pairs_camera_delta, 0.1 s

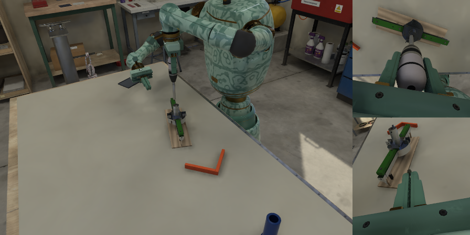R -142 -155 1387, 44 75 -50, -89 29 -34, 2. L -14 -203 1120, 5 82 57, -20 -55 81, 36. Base. Camera 779, -5 -82 -57

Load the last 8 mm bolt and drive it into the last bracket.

R: position x=+0 y=+0 z=+0 grip=-2 | L: position x=+29 y=-6 z=+1 rotation rx=+0.3 ry=+0.0 rz=-0.4 grip=-35 | base forward=+0 left=+0 turn_left=+0.0
